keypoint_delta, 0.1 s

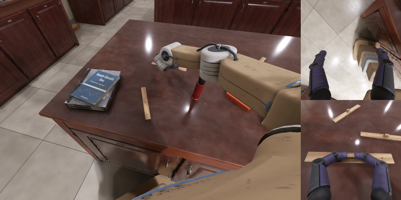R 118 497 695, 25 61 75, 95 0 -32, 13, tips 0 -15 129, 0 14 130. L -509 291 89, 0 100 0, 79 0 62, 126, tips 0 75 146, 0 -74 147. Base. Head -28 50. Camera 550, 0 77 64, 100 0 0

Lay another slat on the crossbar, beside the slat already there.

R500452500512502496488502504t500505497i500491496 L500500500500500500500500500 B500500500
